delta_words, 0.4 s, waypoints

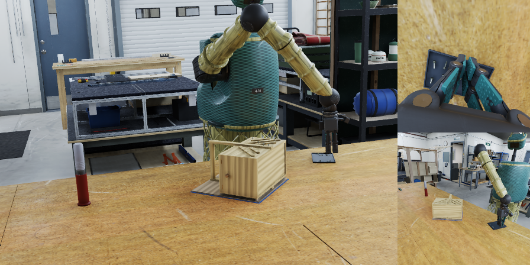R 565 580 2076, 6 100 -2, -17 -1 -99, 6. Base. Camera 626, -1 22 97, 100 5 0

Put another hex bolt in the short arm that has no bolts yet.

R left 95 up 73 near 84 tipnear 6 tipright 17 close 6 B500500500
